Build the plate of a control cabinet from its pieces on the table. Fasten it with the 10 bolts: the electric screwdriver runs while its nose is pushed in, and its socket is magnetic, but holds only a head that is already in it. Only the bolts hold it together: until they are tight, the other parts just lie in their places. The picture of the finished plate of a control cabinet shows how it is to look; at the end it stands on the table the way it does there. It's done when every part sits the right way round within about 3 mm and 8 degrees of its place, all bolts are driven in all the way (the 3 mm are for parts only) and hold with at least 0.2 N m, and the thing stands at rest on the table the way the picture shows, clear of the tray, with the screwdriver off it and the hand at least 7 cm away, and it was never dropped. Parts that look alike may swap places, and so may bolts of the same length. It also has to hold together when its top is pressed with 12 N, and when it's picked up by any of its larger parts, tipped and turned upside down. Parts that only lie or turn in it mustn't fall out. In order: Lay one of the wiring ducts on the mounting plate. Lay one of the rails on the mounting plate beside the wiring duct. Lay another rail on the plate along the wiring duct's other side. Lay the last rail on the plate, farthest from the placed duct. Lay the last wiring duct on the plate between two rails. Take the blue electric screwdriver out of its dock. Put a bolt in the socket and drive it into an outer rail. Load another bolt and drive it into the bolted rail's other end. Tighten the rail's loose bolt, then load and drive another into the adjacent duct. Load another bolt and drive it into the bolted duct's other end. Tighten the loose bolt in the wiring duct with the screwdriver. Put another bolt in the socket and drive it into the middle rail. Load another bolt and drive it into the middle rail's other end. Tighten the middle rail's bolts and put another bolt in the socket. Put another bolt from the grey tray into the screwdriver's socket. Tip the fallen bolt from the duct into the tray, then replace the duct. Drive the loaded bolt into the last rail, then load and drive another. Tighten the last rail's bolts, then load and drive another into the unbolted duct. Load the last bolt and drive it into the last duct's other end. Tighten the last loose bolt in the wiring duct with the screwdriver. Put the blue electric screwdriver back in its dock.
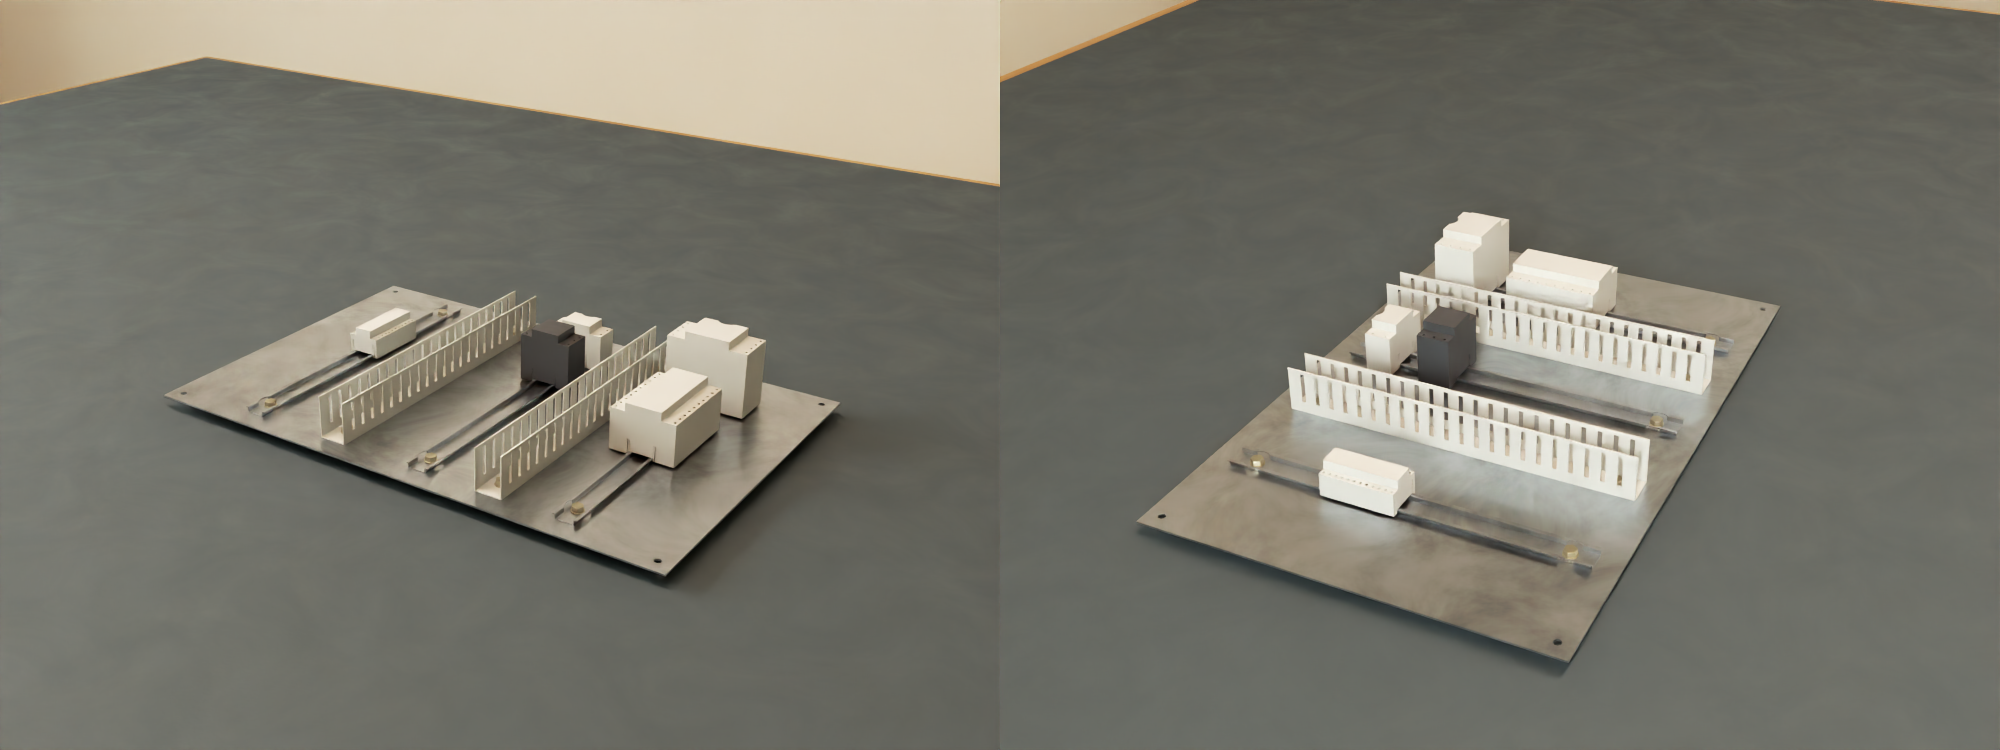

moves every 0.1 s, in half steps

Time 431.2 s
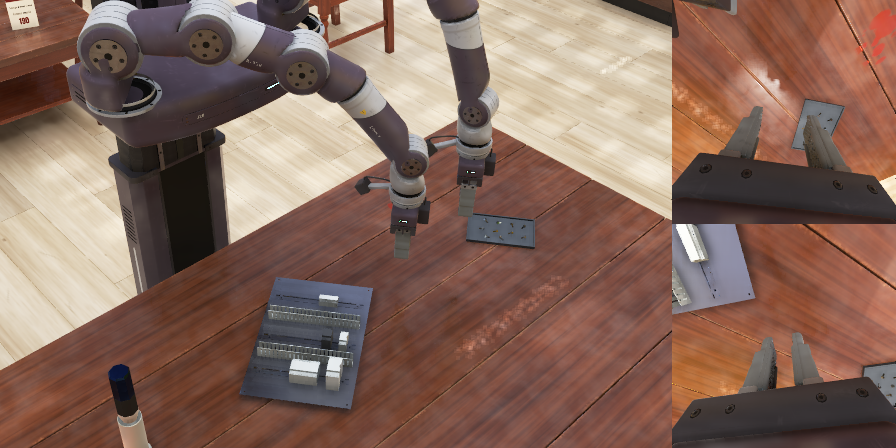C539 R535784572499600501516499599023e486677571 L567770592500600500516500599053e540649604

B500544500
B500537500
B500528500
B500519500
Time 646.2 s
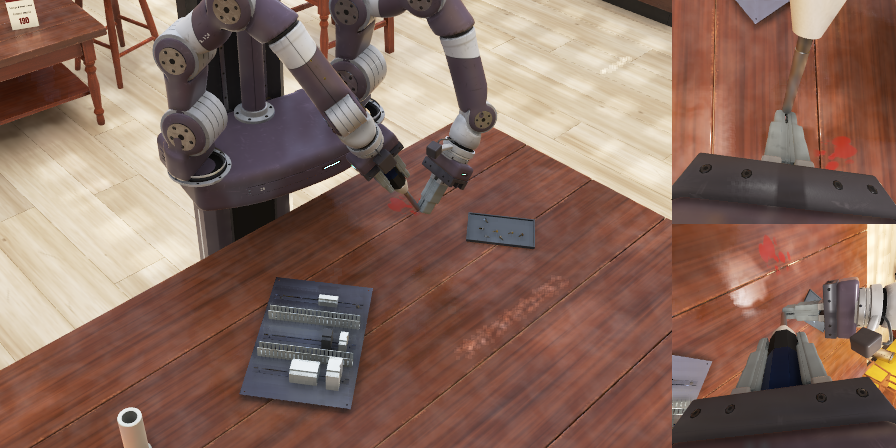C539 R532756594546584528571446545032e458659594 L547784605456585472447500585002e545673636

R499500502
R497496501
R499490502
R500490500 L494498499
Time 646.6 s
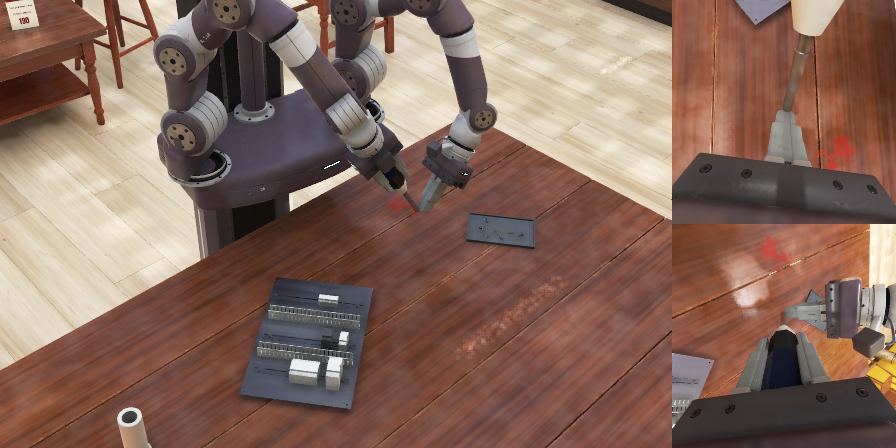C539 R531755594544585528572447545032e458659594 L547783605456585472447500585000e545673636

R497498501500500500500 L497498501500500500500
R497498501
hold
hold
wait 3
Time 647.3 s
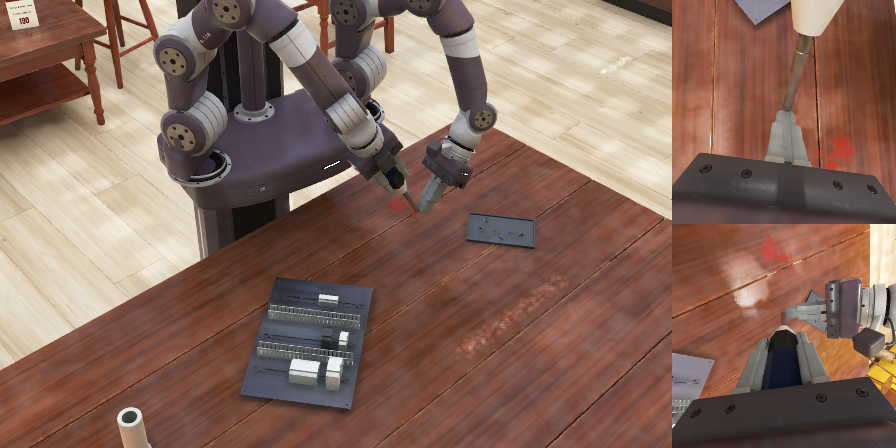C539 R531756594544585528572448545032e458659594 L547783605456585472447500585000e545673636

R497492501500500496500
R498490499
hold
hold
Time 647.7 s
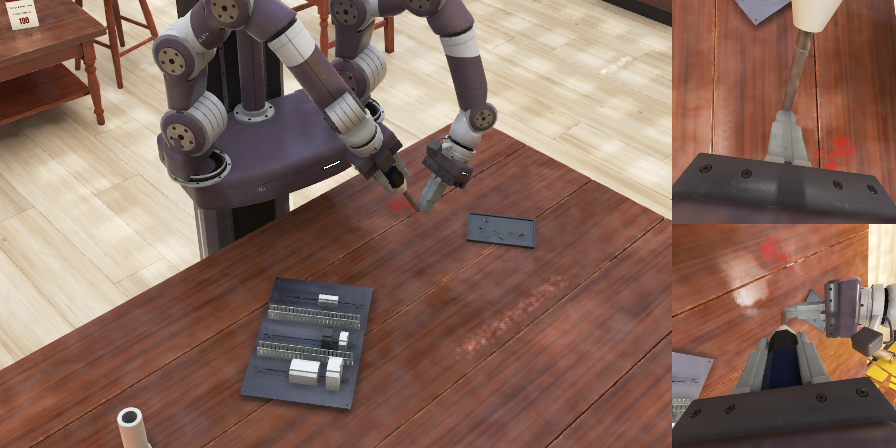C539 R531755594545585528572447546032e458658594 L547783605456585472447500585000e545673636

hold
hold
hold
hold
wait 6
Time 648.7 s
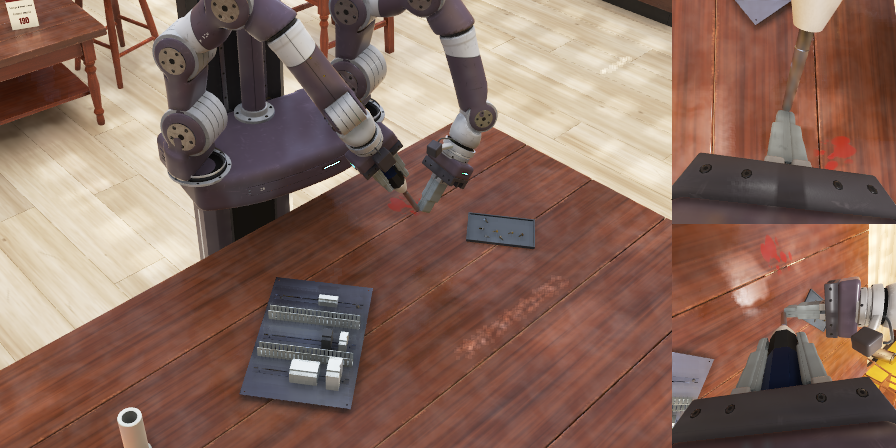C539 R531755594545585528572447546032e458658594 L547783605456585472447500585000e545673636

L497500501500500500514
L497500501500500500513
hold
hold
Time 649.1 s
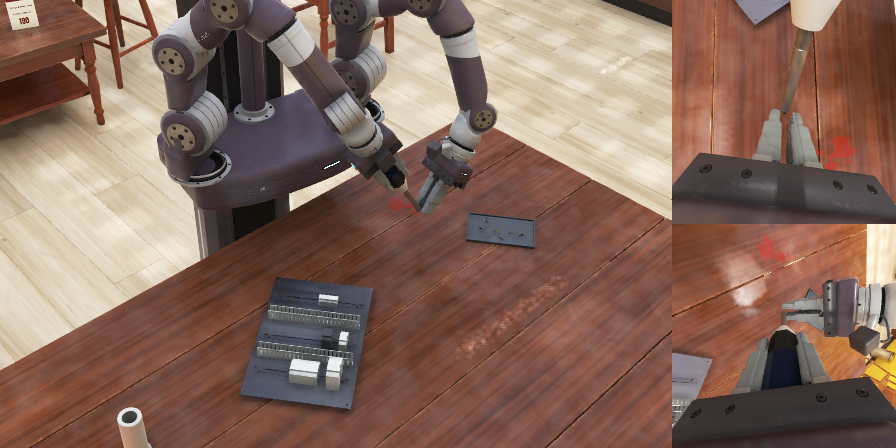C539 R532755594546584528571446545032e457658594 L547783605456585472447500585013e545673636

R496494500 L500500500
R492490498 L502502501
R488484489 L504508505499502497500
R482480474499498502500 L510512508498506495500
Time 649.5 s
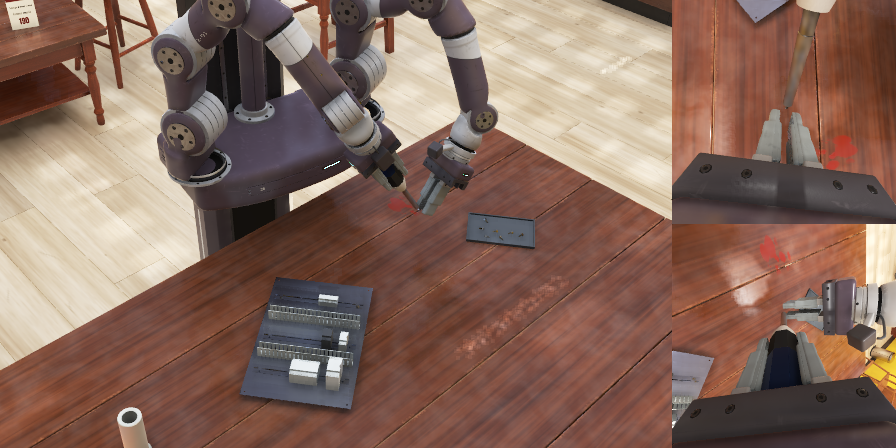C539 R531754593546584528571446545032e456658594 L548784605456585472447500585013e546674636

R477484455496496507500 L518514510498514492500
R471492436492496514500 L524512511496520486500
R467502418489496517500 L528510511496526482503
R466510404487496520500 L531508510497530480500
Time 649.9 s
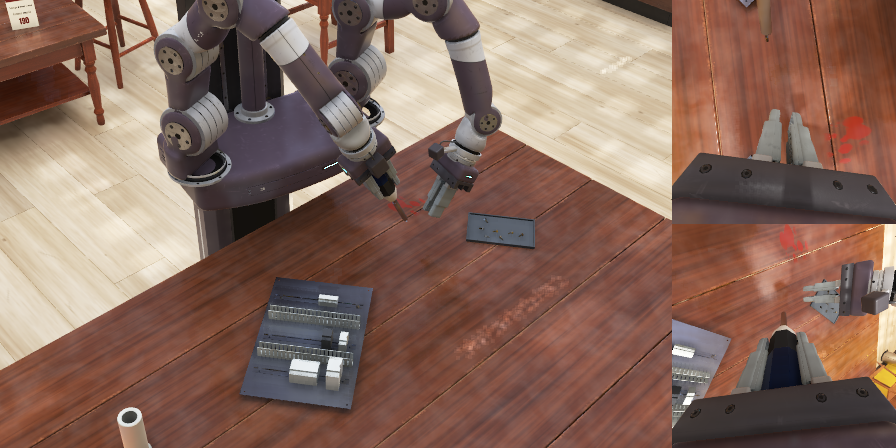C539 R525752580538589526574454550032e456657590 L553787607460588475460507591014e547675636

R464516396484498525500 L529506509497532480500
R463514393481500526500 L529506509495532479496
R464510396478500527500 L530506512495534479495
R464508396477502529500 L530506512497534480500
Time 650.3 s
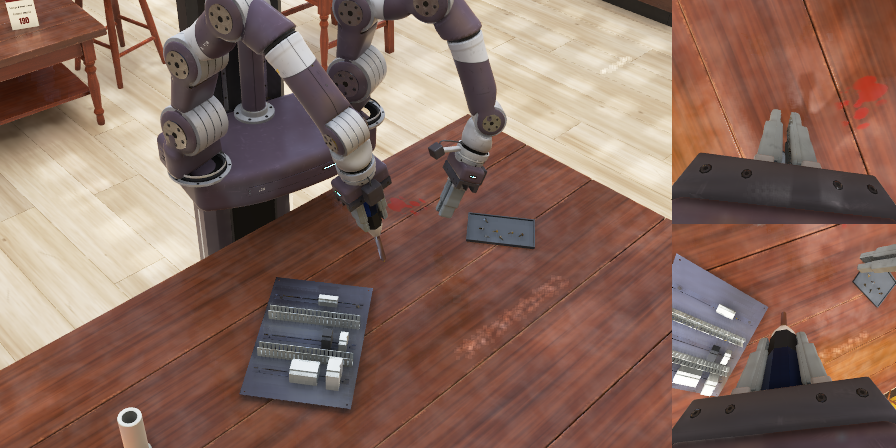C539 R518755558520597515580475555032e460659582 L560789609468593481484514598011e548675635

R464514403478504527500 L530506512497532480500
R470520417480506523500 L529506509497532480500
R478524440485504519500 L528504511498534483500
R484530462489504512500 L528504511498534483500
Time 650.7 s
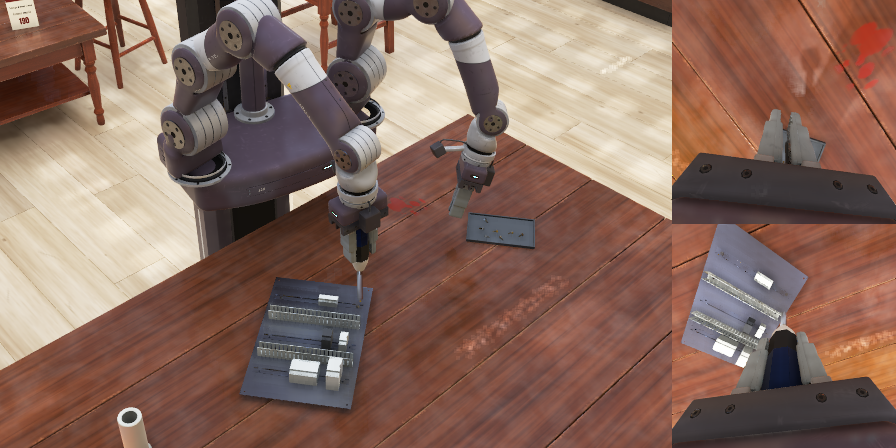C539 R512759541503600502584496554032e465663576 L567791611476596486511517598011e548676635

R490530481494502506500 L530506512498534483503
R495524493 L530506512499534481500
R496514498 L530504512499534481496
L530504512498534483500
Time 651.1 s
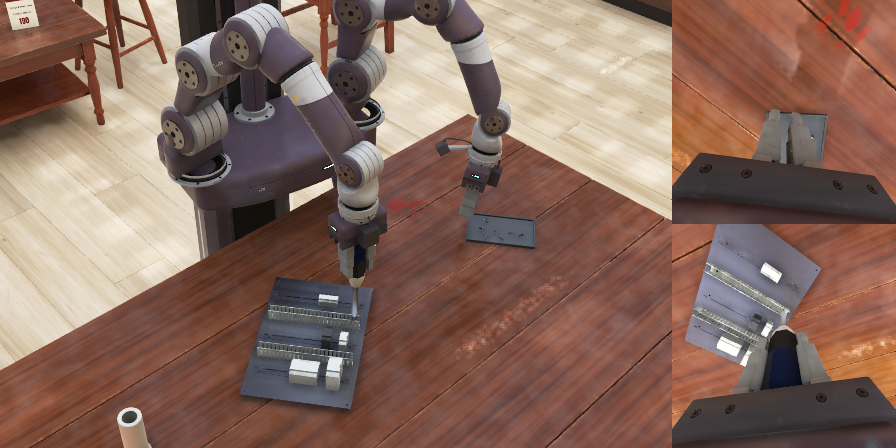C539 R511764538500600500584500554032e468666573 L573792613485598489534515593013e548677636

L530504512500534484500
L528506511501534482500
L528506511501534482500
L529504509500534484500
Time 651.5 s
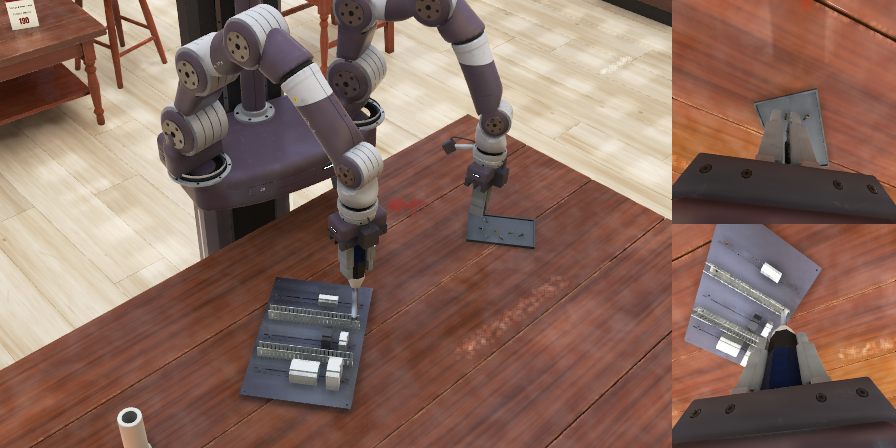C539 R511765538501600500584500554032e468666573 L580794616495600492560509579010e549678636

L529506509501532485503
L526510510501530485500
L521514507501526487500
L516518504500518491496
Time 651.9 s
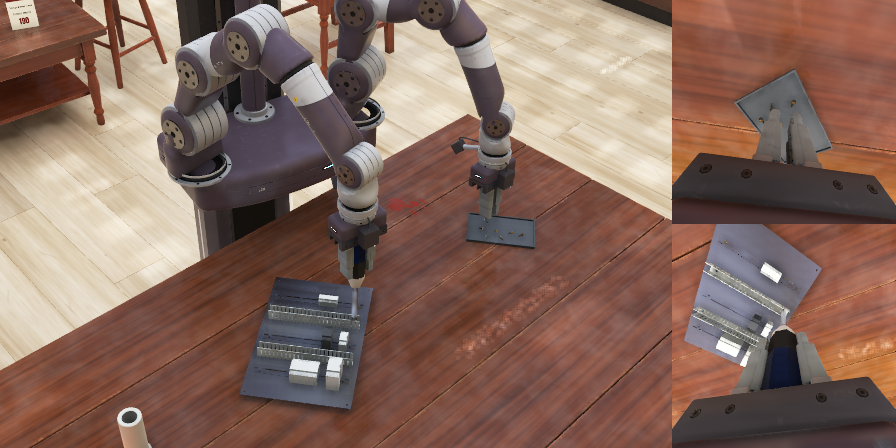C539 R511765538501600500584500554032e468666573 L586796617504600492577502564013e550680636

L508520502501510494500
L501518503
L499510502
hold
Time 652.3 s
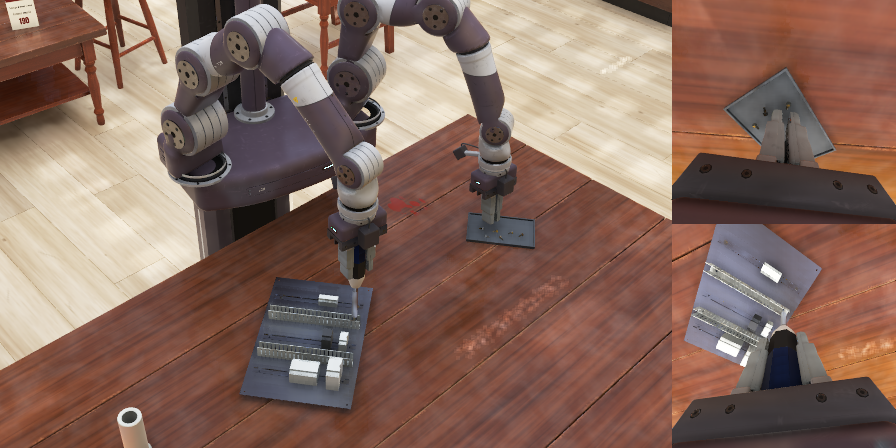C539 R511765538501600500584500554032e468666573 L587800618506600493580500560008e552682636

L497498501500500500500
hold
hold
hold
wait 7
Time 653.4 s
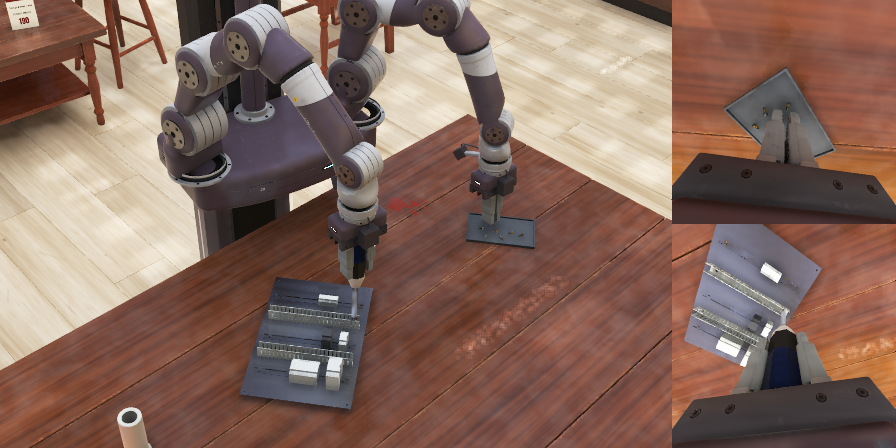C539 R511765538501600500584500554032e468666573 L587800618506600493580500560008e552682635

hold
hold
hold
hold
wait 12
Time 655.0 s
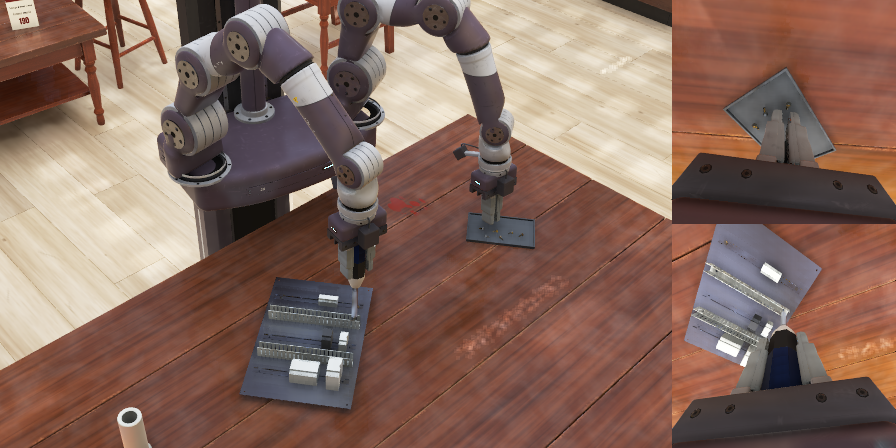C539 R511765538501600500584500554032e468666573 L587800618506600493580500560008e552682635

hold
hold
hold
hold
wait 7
